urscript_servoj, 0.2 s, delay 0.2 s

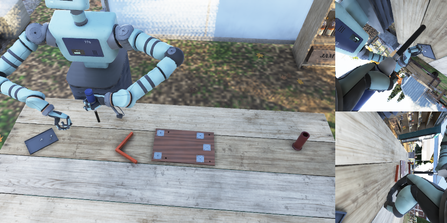R joints 55 53 -58 115 77 -47 -39, 481 -51 835, 58 17 -80, -28 96 0, 0, tips 15 33 90, 16 43 92, 6 37 56. L joints 84 78 -84 113 2 42 -34, 486 85 1027, 62 -78 -7, 78 62 11, 0, tips 31 -55 86, 17 -30 60, 4 -28 60. Torso joints 203. Base. Camera 1201 517 1905, -63 -5 -77, -7 100 0
servoj([0.9620, 0.9210, -1.0060, 2.0011, 1.3366, -0.8131, -0.6740]) # right
rq_move(255) # right
set_thumb([0.015, 0.033, 0.090]) # right
set_index([0.016, 0.043, 0.092]) # right
set_middle([0.006, 0.037, 0.056]) # right
servoj([1.4585, 1.3691, -1.4646, 1.9796, 0.0347, 0.7271, -0.6014]) # left
rq_move(255) # left
set_thumb([0.031, -0.055, 0.086]) # left
set_index([0.017, -0.030, 0.060]) # left
set_middle([0.004, -0.028, 0.060]) # left
set_torso([0.203])
set_base([0.000, 0.000, 0.0000])

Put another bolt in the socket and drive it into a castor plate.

servoj([0.8264, 0.7670, -0.9340, 2.0826, 0.8552, -0.9306, -0.3500]) # right
set_thumb([0.015, 0.036, 0.089]) # right
set_index([0.017, 0.040, 0.090]) # right
set_middle([0.005, 0.037, 0.057]) # right
servoj([1.4641, 1.3704, -1.4684, 1.9804, 0.0322, 0.7259, -0.5934]) # left
set_thumb([0.028, -0.062, 0.081]) # left
set_index([0.018, -0.037, 0.043]) # left
set_middle([0.004, -0.037, 0.048]) # left
